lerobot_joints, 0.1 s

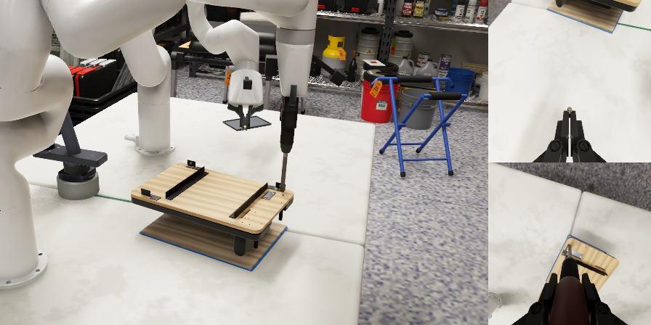R joints -12 28 63 87 -26 80 37, 514 -1 278, 1 0 -100, 26 -97 0, 33. L joints -16 -21 -18 161 35 54 -130, 329 374 112, 17 -56 -81, -96 -29 0, 2. Camera 670 -1010 610, -22 89 -40, 96 26 5
{"right_j1.pos": -11.8, "right_j2.pos": 28.5, "right_j3.pos": 62.6, "right_j4.pos": 86.9, "right_j5.pos": -25.7, "right_j6.pos": 79.9, "right_j7.pos": 37.4, "right_grip.pos": 38, "left_j1.pos": -15.8, "left_j2.pos": -20.9, "left_j3.pos": -17.9, "left_j4.pos": 161.5, "left_j5.pos": 35.2, "left_j6.pos": 54.4, "left_j7.pos": -130.3, "left_grip.pos": 2}

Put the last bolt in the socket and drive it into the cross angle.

{"right_j1.pos": -12.3, "right_j2.pos": 28.6, "right_j3.pos": 62.6, "right_j4.pos": 87.8, "right_j5.pos": -25.6, "right_j6.pos": 79.1, "right_j7.pos": 37.3, "right_grip.pos": 0, "left_j1.pos": -9.5, "left_j2.pos": -18.3, "left_j3.pos": -17.8, "left_j4.pos": 160.5, "left_j5.pos": 43.8, "left_j6.pos": 58.2, "left_j7.pos": -134.9, "left_grip.pos": 0}
